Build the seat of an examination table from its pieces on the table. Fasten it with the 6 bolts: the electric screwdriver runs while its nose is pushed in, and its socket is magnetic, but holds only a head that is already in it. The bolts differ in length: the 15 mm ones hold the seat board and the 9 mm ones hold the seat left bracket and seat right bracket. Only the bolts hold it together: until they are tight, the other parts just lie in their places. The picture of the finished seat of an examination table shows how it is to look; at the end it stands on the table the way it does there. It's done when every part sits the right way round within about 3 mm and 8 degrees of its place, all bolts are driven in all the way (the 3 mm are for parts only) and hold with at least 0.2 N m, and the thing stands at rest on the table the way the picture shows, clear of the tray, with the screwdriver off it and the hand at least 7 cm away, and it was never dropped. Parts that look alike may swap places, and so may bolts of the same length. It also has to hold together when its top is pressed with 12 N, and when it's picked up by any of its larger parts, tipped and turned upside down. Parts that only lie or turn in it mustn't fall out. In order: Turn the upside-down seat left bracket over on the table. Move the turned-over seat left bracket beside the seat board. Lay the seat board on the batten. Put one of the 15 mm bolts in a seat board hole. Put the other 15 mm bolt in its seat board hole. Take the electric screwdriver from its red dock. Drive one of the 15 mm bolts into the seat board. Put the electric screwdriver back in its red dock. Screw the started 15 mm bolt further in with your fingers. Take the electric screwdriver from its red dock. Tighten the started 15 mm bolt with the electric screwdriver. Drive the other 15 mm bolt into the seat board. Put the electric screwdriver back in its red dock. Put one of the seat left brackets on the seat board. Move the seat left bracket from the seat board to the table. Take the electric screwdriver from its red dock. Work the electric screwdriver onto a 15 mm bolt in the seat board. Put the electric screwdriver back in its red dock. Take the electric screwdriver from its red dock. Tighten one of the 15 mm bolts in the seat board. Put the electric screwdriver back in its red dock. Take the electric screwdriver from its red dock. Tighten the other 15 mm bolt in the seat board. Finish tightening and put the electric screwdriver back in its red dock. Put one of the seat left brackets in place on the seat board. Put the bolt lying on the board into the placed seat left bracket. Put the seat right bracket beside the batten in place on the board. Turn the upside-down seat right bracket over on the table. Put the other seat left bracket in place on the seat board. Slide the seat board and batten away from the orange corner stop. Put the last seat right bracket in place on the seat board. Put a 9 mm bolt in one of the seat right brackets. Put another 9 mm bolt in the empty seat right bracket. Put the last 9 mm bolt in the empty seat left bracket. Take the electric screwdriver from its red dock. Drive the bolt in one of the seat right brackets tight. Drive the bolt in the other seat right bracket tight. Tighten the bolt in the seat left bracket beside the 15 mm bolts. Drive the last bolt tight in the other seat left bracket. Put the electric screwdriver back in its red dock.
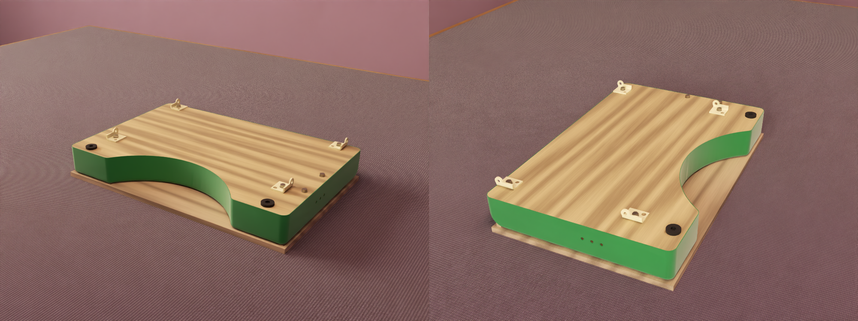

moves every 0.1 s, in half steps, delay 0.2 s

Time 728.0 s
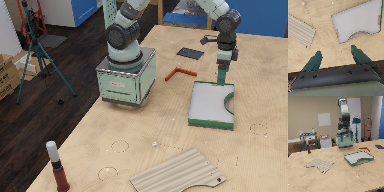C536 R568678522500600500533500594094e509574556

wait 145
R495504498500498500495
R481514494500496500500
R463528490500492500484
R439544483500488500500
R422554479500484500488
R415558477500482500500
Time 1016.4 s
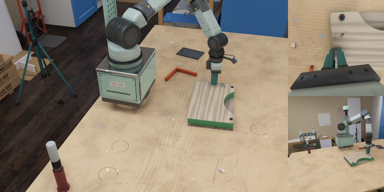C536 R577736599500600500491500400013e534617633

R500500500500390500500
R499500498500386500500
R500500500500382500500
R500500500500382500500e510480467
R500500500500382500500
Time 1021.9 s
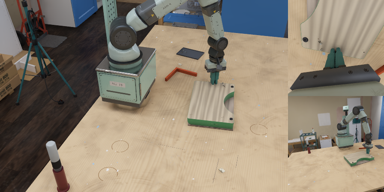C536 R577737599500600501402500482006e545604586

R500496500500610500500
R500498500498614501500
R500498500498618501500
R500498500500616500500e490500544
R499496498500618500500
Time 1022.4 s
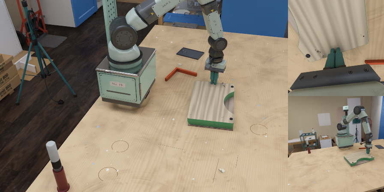C536 R577737599500600500419500558006e544603595

R499496498500616500500
R497496499500616500500
R498496501500616500500
R500496500498614501500
R500498500500616500500
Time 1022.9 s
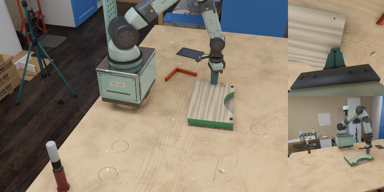C536 R577736599501600500510500600006e542604604

R500498500500616500500
R500496500500616500500
R500496500500616500500
R500498500500616500500
R500498500498616501500
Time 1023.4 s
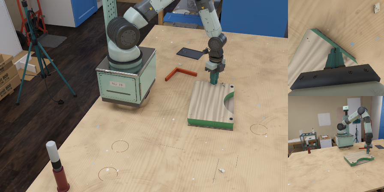C536 R577736599500600500591500543004e539607615

R500498500498618501500e483524553
R500496500500618500500
R502496499499616498500
R502496499500616500500
R502498499500614500500e485524537
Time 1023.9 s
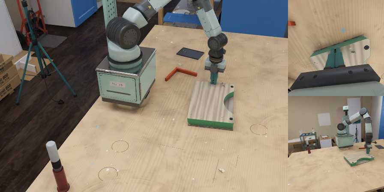C536 R576736599500600500582500443004e536612626

R500498500500616500500
R500498500498612501500
R500498500498574501500
R500498500500532500500
hold
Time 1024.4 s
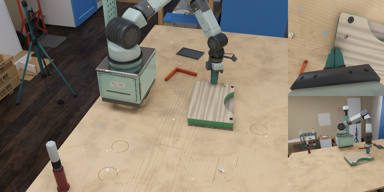C536 R577736599500600500498500400005e533618633

hold
hold
hold
hold
hold
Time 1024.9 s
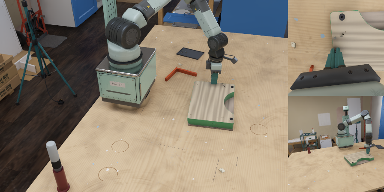C536 R577736599500600500491500400005e533618633

hold
hold
hold
hold
hold
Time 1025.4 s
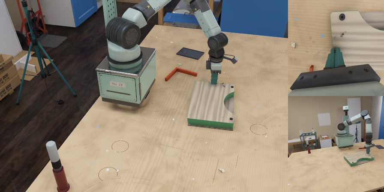C536 R577736599500600500491500400005e533618633

hold
hold
hold
hold
hold
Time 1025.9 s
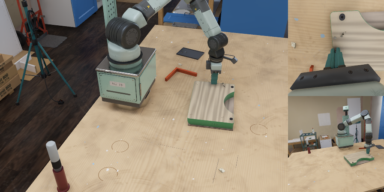C536 R577736599500600500491500400005e533618633

hold
hold
hold
hold
hold
